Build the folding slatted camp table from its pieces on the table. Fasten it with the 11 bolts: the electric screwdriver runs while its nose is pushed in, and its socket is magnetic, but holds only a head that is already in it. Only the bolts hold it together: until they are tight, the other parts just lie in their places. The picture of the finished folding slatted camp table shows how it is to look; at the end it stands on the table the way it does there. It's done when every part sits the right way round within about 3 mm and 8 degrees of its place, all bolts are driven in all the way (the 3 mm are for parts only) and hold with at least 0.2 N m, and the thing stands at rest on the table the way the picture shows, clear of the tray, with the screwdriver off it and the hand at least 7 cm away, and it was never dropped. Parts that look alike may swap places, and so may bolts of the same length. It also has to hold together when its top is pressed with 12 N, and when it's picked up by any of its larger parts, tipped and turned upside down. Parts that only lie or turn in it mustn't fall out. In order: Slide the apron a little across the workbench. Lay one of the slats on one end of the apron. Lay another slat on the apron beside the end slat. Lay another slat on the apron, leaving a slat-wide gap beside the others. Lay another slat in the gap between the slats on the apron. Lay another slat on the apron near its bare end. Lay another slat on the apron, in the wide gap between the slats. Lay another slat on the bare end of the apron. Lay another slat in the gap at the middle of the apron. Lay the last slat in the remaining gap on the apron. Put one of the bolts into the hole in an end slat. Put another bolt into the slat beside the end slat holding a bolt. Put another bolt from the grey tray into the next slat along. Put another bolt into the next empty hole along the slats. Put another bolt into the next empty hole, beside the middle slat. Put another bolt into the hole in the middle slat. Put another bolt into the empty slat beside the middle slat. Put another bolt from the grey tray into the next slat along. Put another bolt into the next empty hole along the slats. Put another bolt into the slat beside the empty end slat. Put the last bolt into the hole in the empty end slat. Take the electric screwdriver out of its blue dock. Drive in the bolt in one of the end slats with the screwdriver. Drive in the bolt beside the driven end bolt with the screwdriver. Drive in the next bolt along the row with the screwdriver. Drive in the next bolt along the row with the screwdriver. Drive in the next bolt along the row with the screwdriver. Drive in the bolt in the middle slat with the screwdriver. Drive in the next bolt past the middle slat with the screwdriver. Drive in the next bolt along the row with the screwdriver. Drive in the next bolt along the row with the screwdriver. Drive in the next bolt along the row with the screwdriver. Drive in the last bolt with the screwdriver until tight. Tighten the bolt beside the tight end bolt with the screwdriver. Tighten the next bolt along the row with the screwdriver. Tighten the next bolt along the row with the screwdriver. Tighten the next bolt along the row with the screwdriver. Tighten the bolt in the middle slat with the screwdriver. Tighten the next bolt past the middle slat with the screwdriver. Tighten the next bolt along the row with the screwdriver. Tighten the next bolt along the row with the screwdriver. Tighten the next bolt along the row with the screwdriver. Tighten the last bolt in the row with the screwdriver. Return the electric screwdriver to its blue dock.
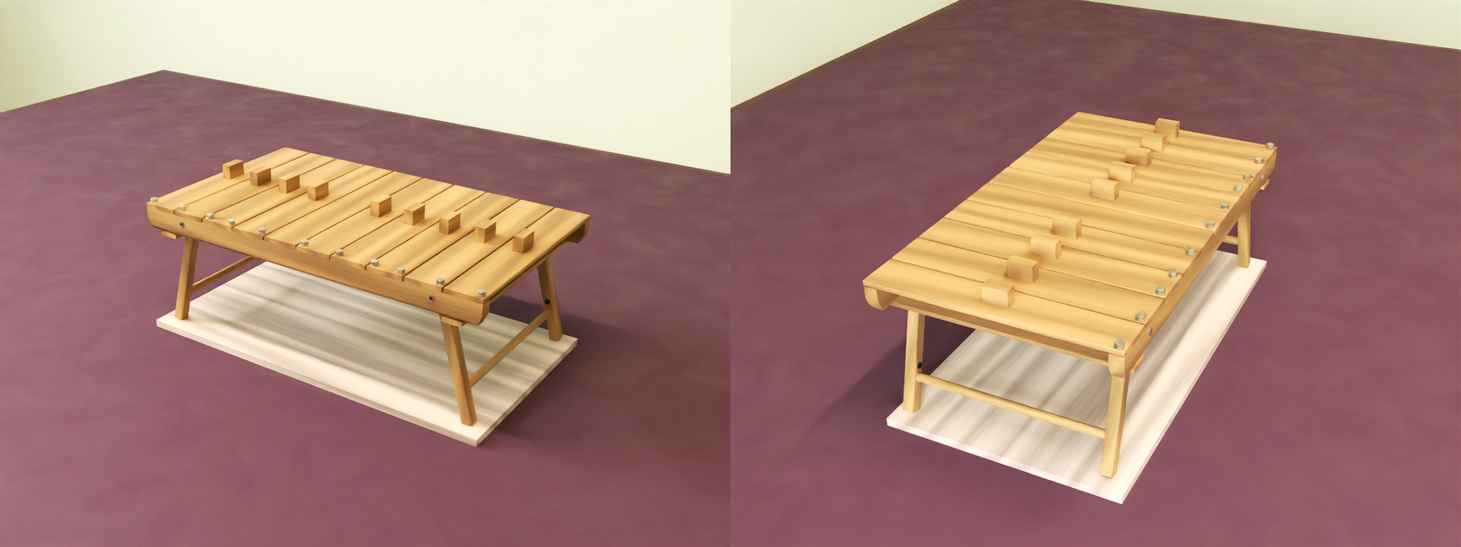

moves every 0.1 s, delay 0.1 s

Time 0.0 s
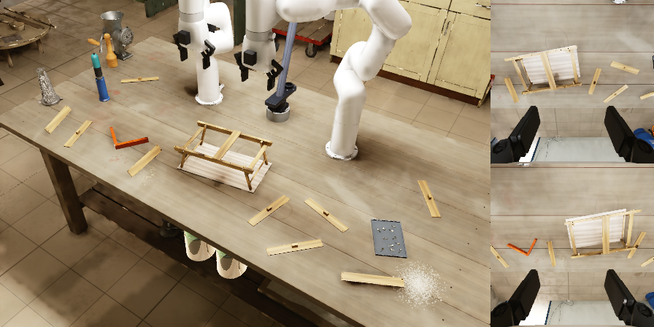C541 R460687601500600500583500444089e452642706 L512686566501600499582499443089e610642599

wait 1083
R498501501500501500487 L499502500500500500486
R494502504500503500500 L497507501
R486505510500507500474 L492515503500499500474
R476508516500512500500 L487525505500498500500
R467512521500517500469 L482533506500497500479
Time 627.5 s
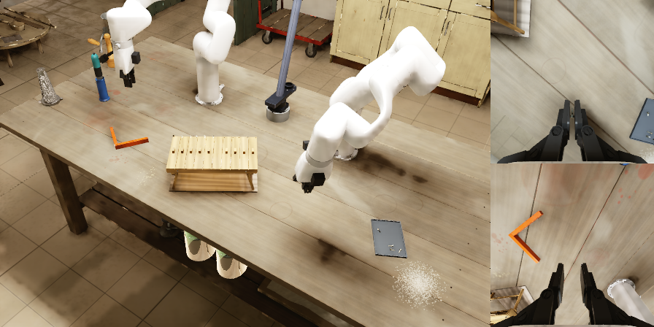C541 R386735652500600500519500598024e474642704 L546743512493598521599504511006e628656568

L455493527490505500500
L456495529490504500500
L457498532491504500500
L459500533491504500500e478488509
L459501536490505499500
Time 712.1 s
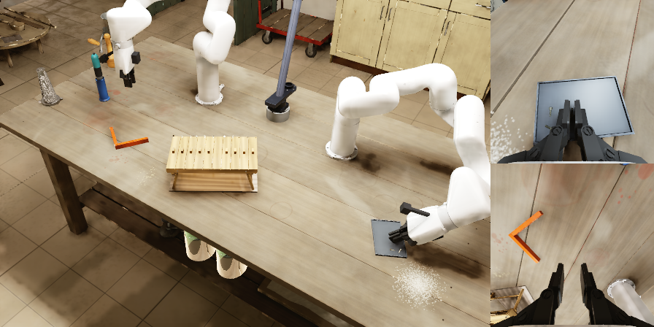C541 R386735652500600500519500598024e474642704 L618774486431570516522500598006e665695577

L482478502496502492500
L470475503494504488500
L462477505493505485500e486465506
L454475507492507483500
L453476509492508483500
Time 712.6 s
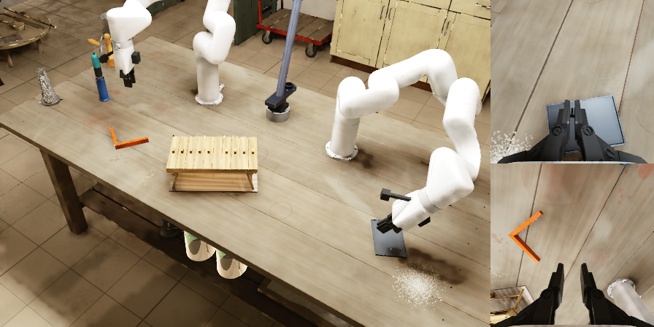C541 R386735652500600500519500598024e474642704 L603762488449585512530504595006e659679580

L454477510492508484500
L453479512492509485500
L450479513492510485500
L451481516494510486500
L453482517495510487500e473478496
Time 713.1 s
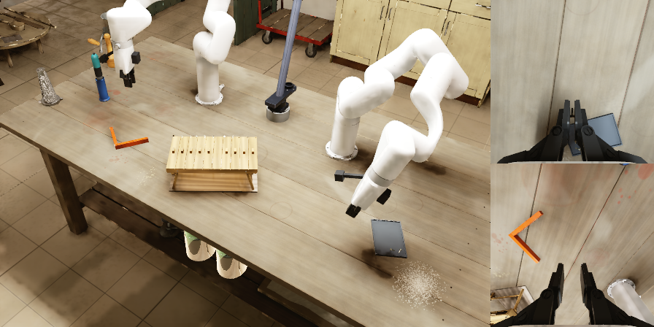C541 R386735652500600500519500598024e474642704 L579751494475597506546506589006e644661580

L453482519495511488500
L454483521495512488500
L454483522496512488500
L455487525497512490500
L456491527498512493500
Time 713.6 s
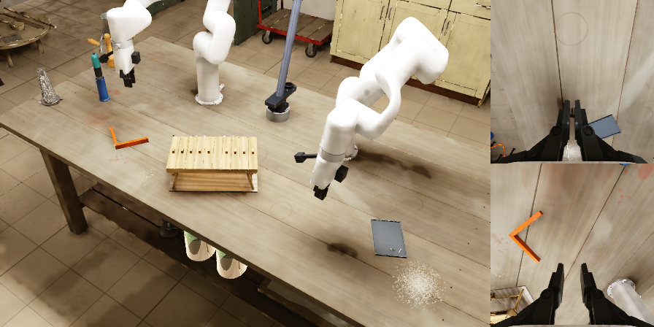C541 R386735652500600500519500598024e474642704 L555743505497600501564501577006e630653577

L457496530498512495500
L457497532497513498500e482493498
L458499535496513499500
L460501536496513500500
L460501539495513500500
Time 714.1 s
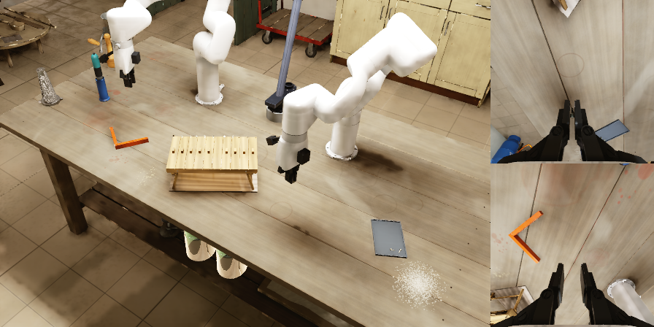C541 R386735652500600500519500598024e474642704 L533742522502600496580501560006e621649576

L464500539494513500500
L465499542492514499500e485493505
L467500543491514498500
L470500543491513498500
L470500545491513498500
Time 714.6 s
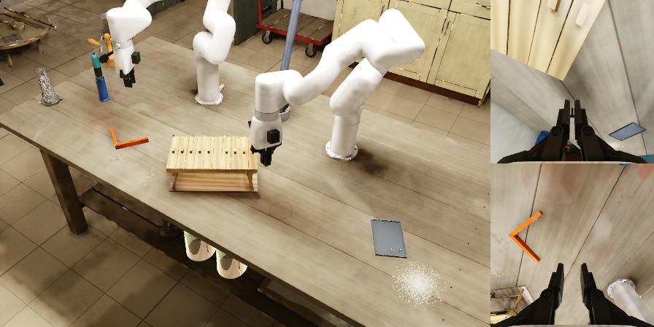C541 R386735652500600500519500598024e474642704 L516742543502598482592506539006e613646578

L473500547490513498500e479492511
L475501549490513497500
L477501549489513497500
L479501548489512496500
L482501548488511496500
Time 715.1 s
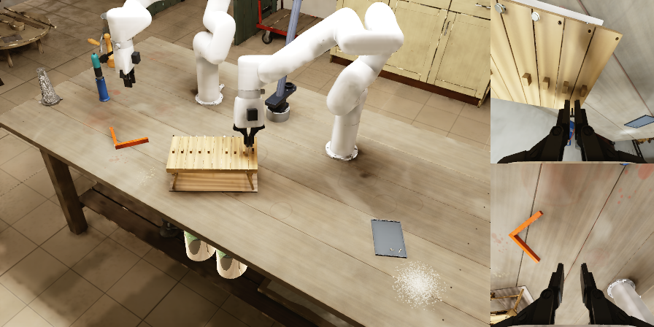C541 R386735652500600500519500598024e474642704 L503742567501593463598506517006e601642585

L483501549488511496500
L487504543488510496500
L490508535490508496500
L494512523493505497500
L496514513497503499500
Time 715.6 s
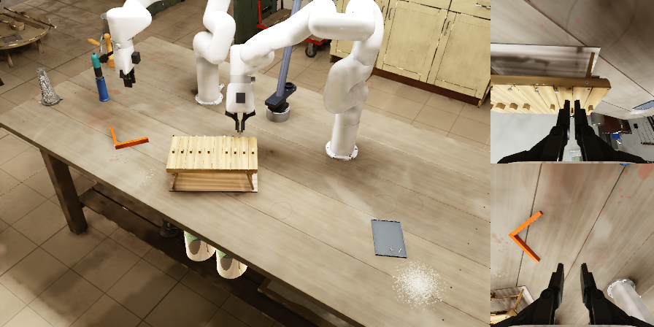C541 R386735652500600500519500598024e474642704 L497745587500584446600500500006e588641598

L498513505499501500500
L500510502
L500505501
hold
hold
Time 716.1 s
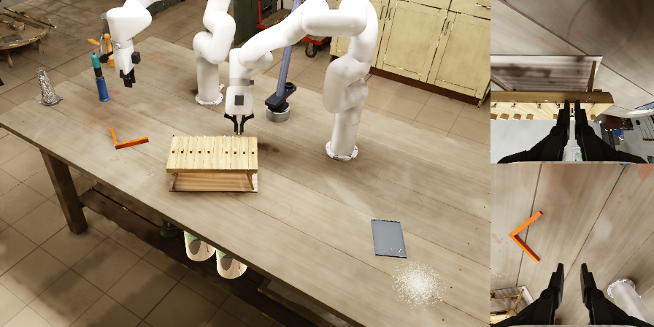C541 R386735652500600500519500598024e474642704 L496749588500584446600500499006e586641602

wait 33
L500501500
L500502500
L500503500
hold
L500502501
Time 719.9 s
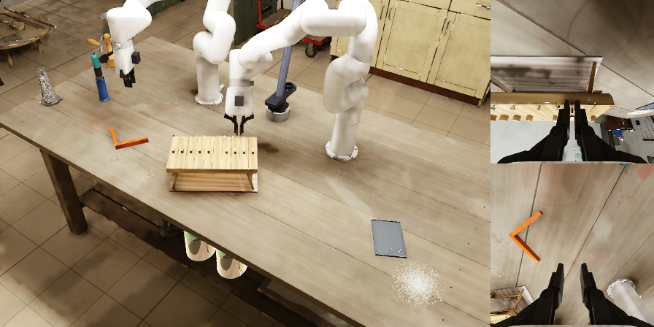C541 R386735652500600500519500598024e474642704 L496750588500584446600500500006e585641602

L500502501
L500503500
hold
L501501499
hold
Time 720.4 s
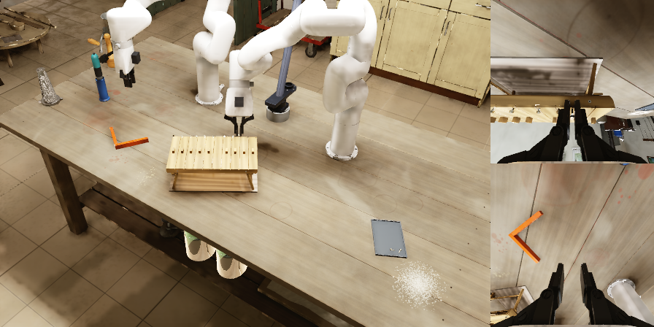C541 R386735652500600500519500598024e474642704 L496751588500584446600500499006e585642603

L501500500
hold
L501500501
hold
L500500501
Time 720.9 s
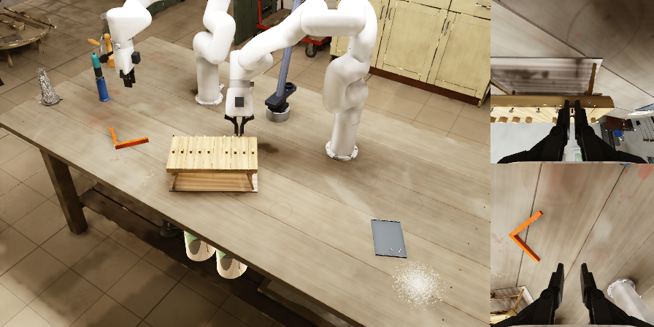C541 R386735652500600500519500598024e474642704 L497751589499584446600500499006e585641602

L499500501
hold
L499500500
L499500499
L500500499
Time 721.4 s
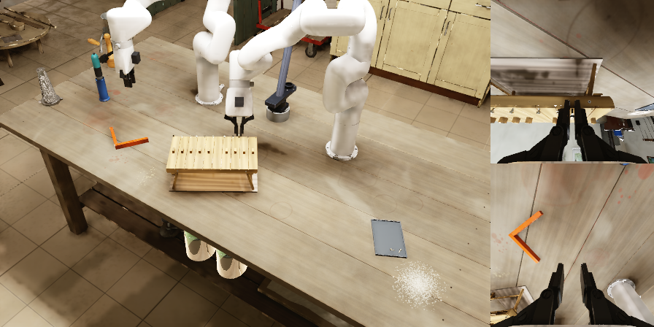C541 R386735652500600500519500598024e474642704 L496751589500584446600500499006e585642603

hold
L501501500
L501502500
L500502500
L500501500
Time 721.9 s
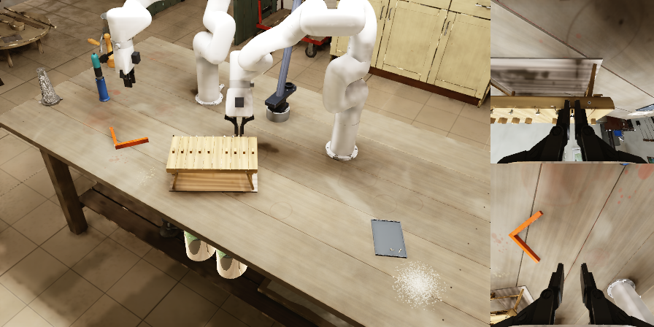C541 R386735652500600500519500598024e474642704 L497752588500584446600500499006e585642603

hold
hold
hold
hold
L500500500500500500514
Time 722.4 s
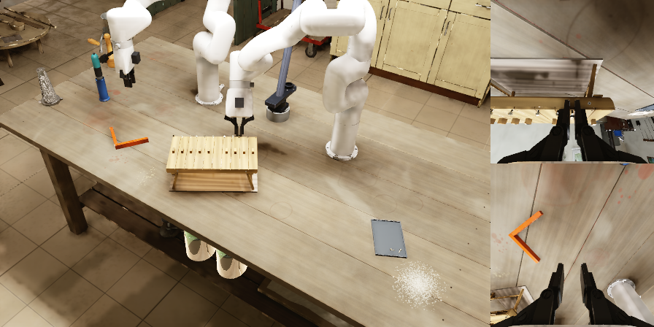C541 R386735652500600500519500598024e474642704 L497752589500584446600500499006e585642603

L500500500500500500504
hold
hold
hold
hold
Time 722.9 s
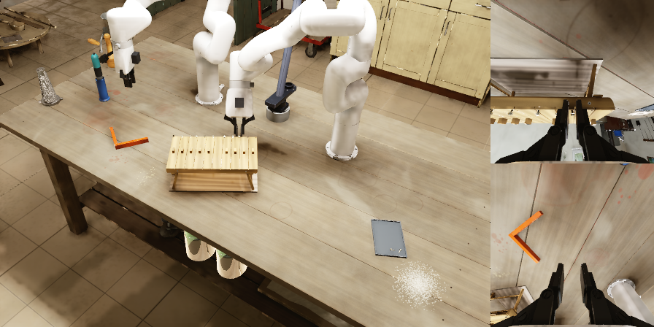C541 R386735652500600500519500598024e474642704 L497752589500584446600500499010e585642603

hold
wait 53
L500499500
L500496500
L500492500
L502486498500498500500
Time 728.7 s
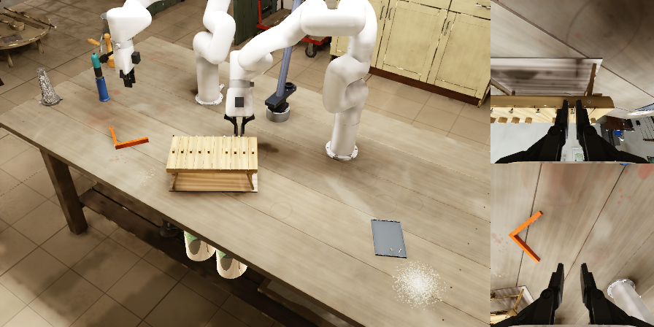C541 R386735652500600500519500598024e474642704 L497750588500584446600500499010e585641602

L505483495499495501500
L512483489498489503500
L520487482496482506500e514499487
L528492473495474509500
L533497468493469511500
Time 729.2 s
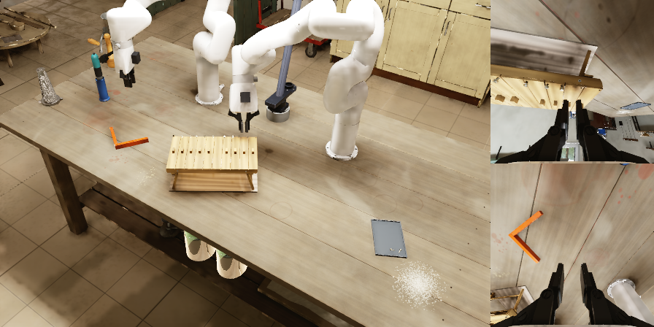C541 R386735652500600500519500598024e474642704 L504743582506582443597509523010e592641595

L536500464492466512500
L536502465491466512500e512501492
L534502465490467513500
L532502465489467514500
L529502465488468515500
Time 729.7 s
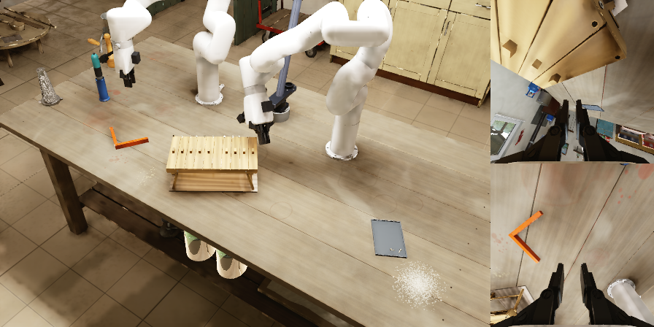C541 R386735652500600500519500598024e474642704 L522743563523576439563537569010e599642589

L528502465488468515500e507500500
L529502464487469516500
L530503463486469516500
L532505464486469517500
L532505466485469517500e509501500
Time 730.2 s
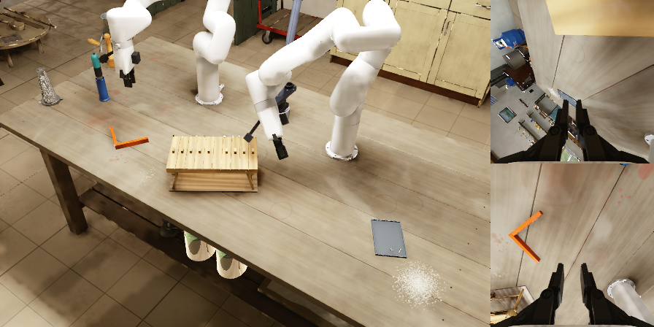C541 R386735652500600500519500598024e474642704 L537745545536570439505564577010e604642588

L534505468485471517500
L535505469485471517500e511501502
L538506470485470518500
L536507473484472517500
L539509473484471517500
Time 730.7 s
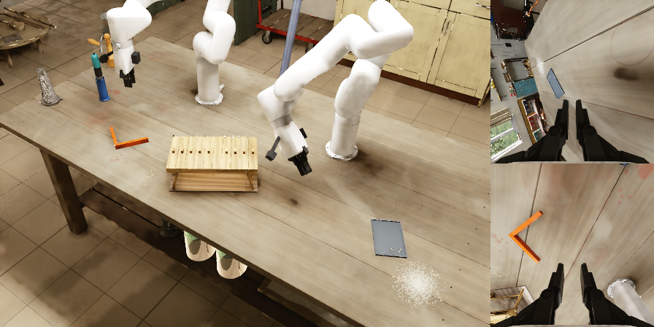C541 R386735652500600500519500598024e474642704 L556748529547567443450574545010e610643588

L538509473484471517500e504500504
L537509473484471516500
L537509471484471516500
L538510468483470516500
L537511467484470515500e477496503
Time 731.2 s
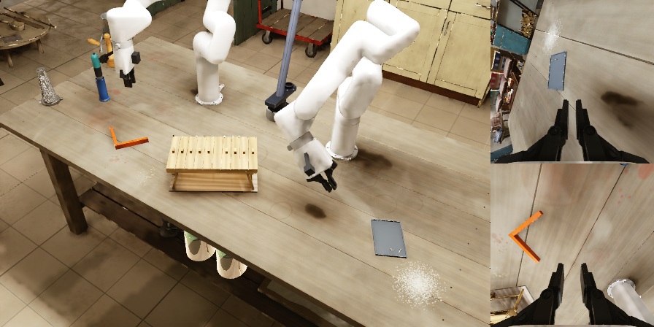C541 R386735652500600500519500598025e474642704 L575753514556567450420559490010e608642589

L537513466484470514500
L537513465484471514500
L537513466485472512500e439504499
L537513465485471512500
L536514465485472510500e434521482
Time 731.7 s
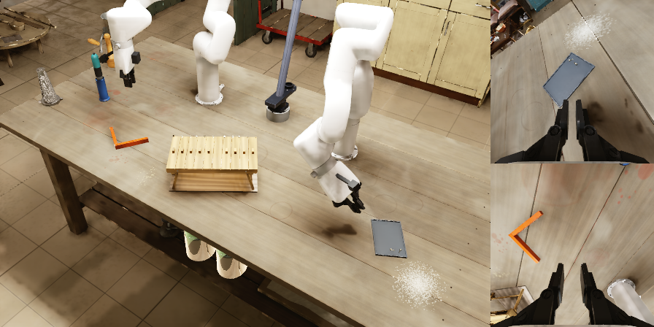C541 R386735652500600500519500598024e474642704 L594759497564568464431531435010e580644589

L538514464485471509500
L536515465486473508500
L533516468487475507500e476527461
L529517473489479505500
L521516479492484504500
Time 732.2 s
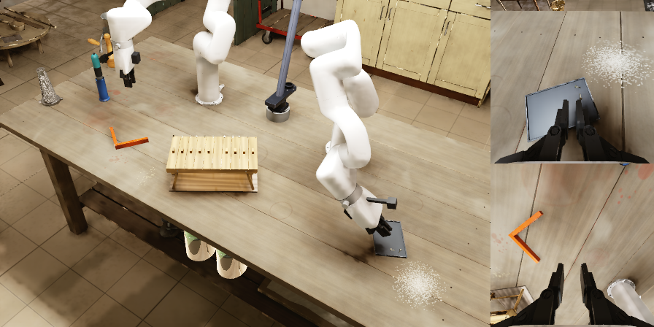C541 R386735652500600500519500598024e474642704 L613767481570569480468505406010e561658571

L511515487495491503500
L505511493497496501500
L501509499499499500500
L499505499
hold
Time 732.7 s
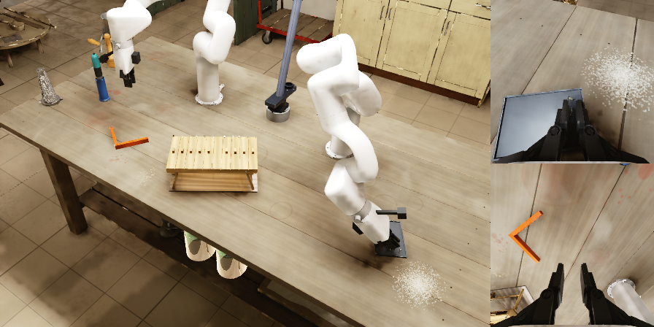C541 R386735652500600500519500598024e474642704 L617772477570569483477500403010e558663565

L499501500
hold
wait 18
L500502500
L500505500
L500507500e501502496
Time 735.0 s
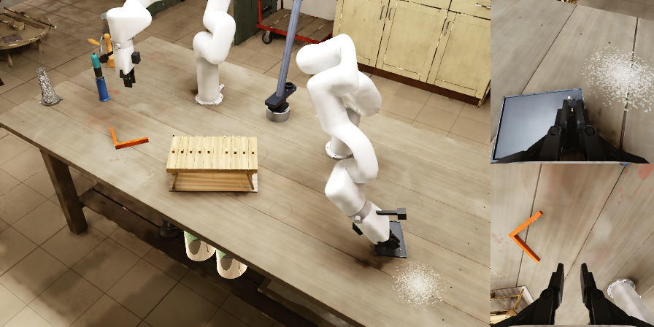C541 R386735652500600500519500598024e474642704 L616773477570569483476500403010e558664565

L500506500
L501505500
L500504500
L501503500
L500502500
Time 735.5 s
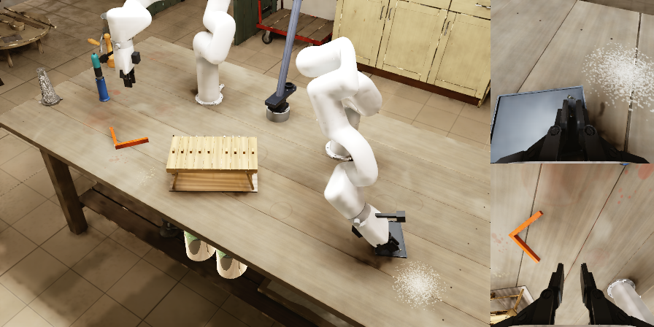C541 R386735652500600500519500598024e474642704 L617776477570569483476500403010e558665563

hold
hold
L500501500500500500490
hold
hold
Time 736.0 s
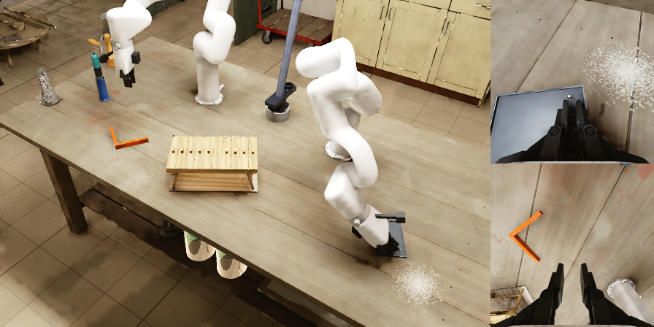C541 R386735652500600500519500598024e474642704 L617776477570569483476500403007e557665563

hold
hold
hold
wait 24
L500499500
L500497500
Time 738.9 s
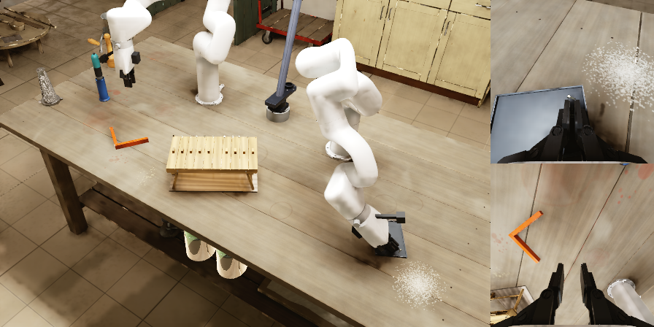C541 R386735652500600500519500598024e474642704 L617776477570569483476500403006e557665563

L500492501
L498488503501502500500
L493485507504505501500
L486483513508510501500
L479482521512516500500e520473527
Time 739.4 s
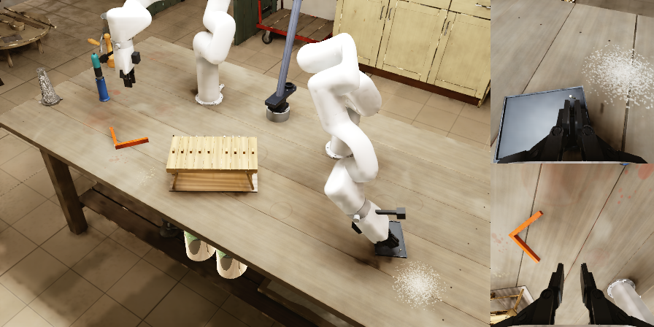C541 R386735652500600500519500598024e474642704 L615771479569571482471503404006e561659569

L471483529516522500500
L466483534519526499500
L465484536520528499500e548471534
L464484537520529498500
L464485538520530497500
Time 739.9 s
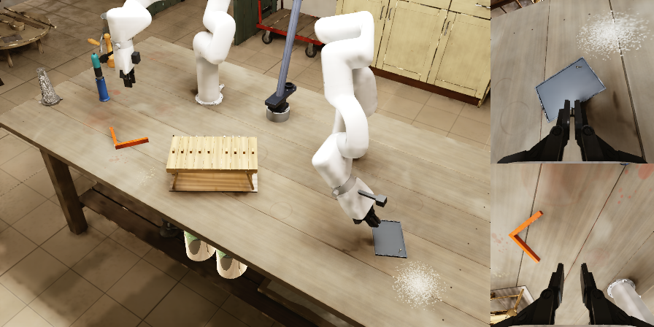C541 R386735652500600500519500598024e474642704 L599763495559577476435529430006e582644586

L463486537519532497500
L464486537519533496500e562497514
L464486535518533495500
L463486533517533494500
L465488531516533494500e530506503
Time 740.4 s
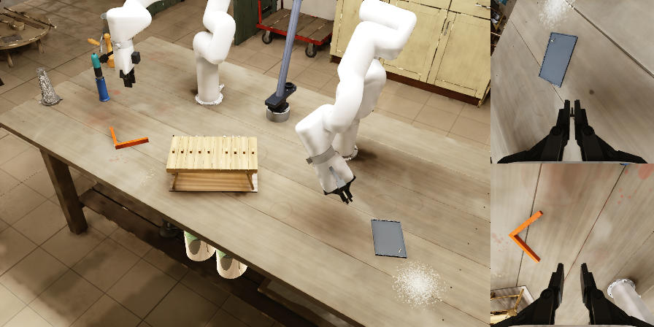C541 R386735652500600500519500598024e474642704 L580755513549582470413548489006e612643593

L464489530516534494500
L463490527515534493500
L462490523514534493500e507503495
L460491522513535492500
L460491522512535492500
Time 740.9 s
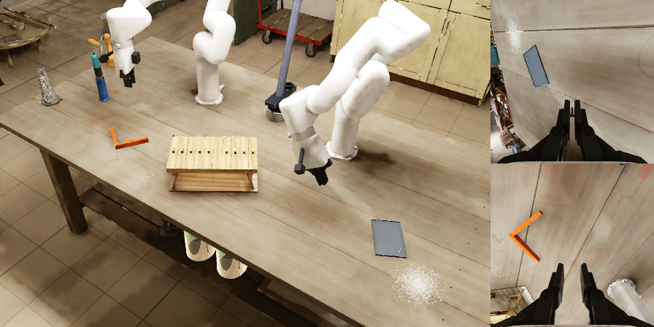C541 R386735652500600500519500598024e474642704 L561750527539585465432552551006e619645591

L460492525511535492500e495500493
L462494527510535491500
L463495530509536490500
L465495532509536490500
L467495533508536490500e492499495
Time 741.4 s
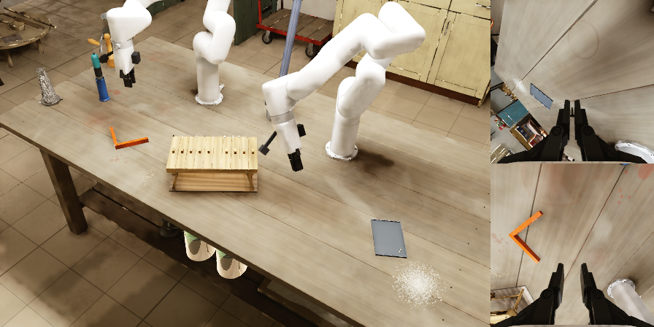C541 R386735652500600500519500598024e474642704 L542747541529587459486546588006e616644587

L468495535507536490500
L472496536506535489500
L474496537506535489500
L476497538505535488500e488498499
L477497538503535488500
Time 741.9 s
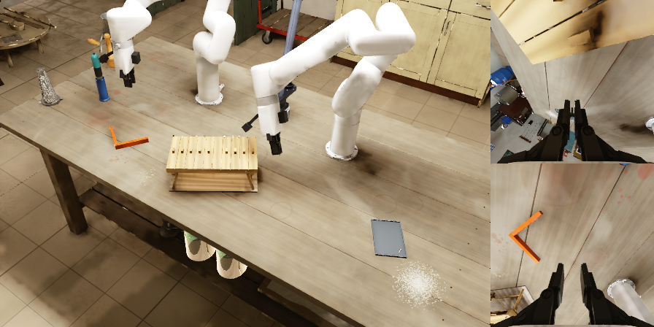C541 R386735652500600500519500598024e474642704 L526745559518587454550532581006e611644585

L475497539502536488500
L476498537501535487500
L475498536501535487500e480496510
L472498536500534487500
L473500532500531489500
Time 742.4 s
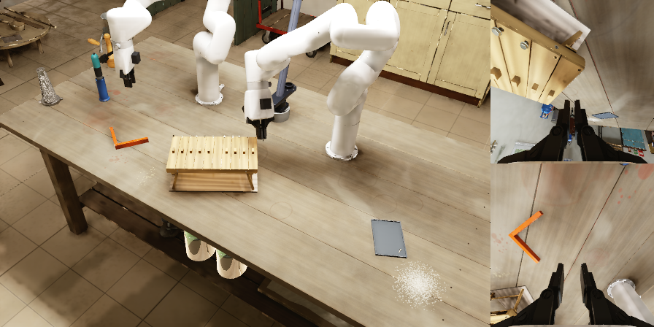C541 R386735652500600500519500598024e474642704 L514743578507585448593513534006e601642589

L476504526499526490500
L482509517499518493500
L489513510500511496500
L495512504500505499500
L499510500
